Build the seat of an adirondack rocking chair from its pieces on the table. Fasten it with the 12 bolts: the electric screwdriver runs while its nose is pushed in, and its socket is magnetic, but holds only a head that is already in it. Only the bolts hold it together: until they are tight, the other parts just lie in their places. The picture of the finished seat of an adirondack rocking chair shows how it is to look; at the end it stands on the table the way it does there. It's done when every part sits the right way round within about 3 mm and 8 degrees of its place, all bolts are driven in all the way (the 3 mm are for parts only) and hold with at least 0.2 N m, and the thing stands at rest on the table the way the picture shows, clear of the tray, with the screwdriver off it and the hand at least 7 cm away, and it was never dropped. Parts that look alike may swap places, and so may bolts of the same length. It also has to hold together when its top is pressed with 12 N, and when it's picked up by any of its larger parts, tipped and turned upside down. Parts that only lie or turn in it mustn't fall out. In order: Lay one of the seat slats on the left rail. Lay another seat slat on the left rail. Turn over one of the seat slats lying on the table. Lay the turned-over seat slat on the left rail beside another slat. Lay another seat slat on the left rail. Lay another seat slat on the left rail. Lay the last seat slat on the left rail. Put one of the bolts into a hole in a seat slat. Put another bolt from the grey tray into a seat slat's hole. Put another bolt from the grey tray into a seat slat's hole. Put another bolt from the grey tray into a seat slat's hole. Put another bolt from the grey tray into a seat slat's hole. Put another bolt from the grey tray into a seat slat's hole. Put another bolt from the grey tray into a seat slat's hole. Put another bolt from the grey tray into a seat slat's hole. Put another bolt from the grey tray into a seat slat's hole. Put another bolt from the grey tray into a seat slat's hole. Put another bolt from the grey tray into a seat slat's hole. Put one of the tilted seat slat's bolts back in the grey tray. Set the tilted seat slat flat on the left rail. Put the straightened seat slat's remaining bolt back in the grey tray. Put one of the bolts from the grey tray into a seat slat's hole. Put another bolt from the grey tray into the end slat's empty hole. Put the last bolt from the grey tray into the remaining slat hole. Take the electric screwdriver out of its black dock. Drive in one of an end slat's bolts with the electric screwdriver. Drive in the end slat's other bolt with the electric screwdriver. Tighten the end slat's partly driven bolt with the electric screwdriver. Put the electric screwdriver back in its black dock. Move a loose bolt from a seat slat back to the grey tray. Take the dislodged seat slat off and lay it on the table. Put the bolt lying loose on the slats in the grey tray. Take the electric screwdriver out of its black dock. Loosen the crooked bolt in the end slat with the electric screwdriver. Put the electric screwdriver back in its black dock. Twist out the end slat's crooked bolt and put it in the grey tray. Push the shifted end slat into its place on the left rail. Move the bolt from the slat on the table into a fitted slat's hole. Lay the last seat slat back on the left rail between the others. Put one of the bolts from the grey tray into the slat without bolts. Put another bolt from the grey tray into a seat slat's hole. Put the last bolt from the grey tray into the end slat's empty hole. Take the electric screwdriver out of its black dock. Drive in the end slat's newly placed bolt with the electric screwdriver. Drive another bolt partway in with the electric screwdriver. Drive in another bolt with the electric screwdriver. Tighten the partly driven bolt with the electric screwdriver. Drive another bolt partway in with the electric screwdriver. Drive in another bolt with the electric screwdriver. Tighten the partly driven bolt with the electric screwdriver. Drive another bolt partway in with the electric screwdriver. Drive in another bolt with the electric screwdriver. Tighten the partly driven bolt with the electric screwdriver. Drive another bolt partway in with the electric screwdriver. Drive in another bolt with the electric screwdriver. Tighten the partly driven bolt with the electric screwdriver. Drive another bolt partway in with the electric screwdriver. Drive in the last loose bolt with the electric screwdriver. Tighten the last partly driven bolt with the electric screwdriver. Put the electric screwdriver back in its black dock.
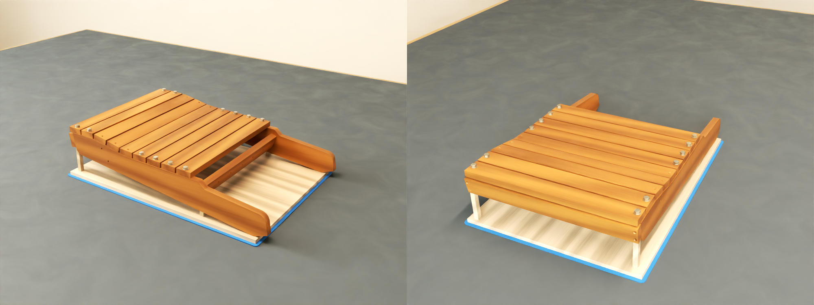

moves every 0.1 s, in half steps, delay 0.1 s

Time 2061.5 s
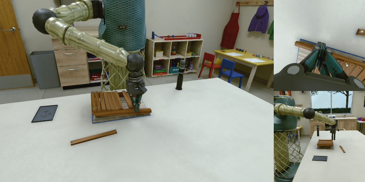C526 R500611436504600502404505474000e390515472

hold
hold
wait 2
R492530498
hold
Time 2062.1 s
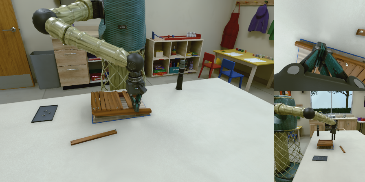C526 R500611436504600502404505474000e390515472

R490530499
hold
hold
hold
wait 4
